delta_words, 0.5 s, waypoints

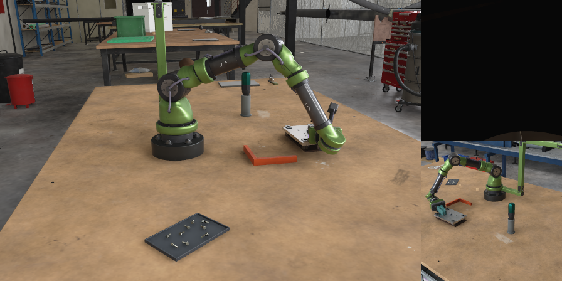R 350 391 1251, 11 16 98, -99 0 11, 6. Camera 1199, -1 32 95, 100 2 0

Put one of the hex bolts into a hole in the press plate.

R down 1 tipaway 0 open 6
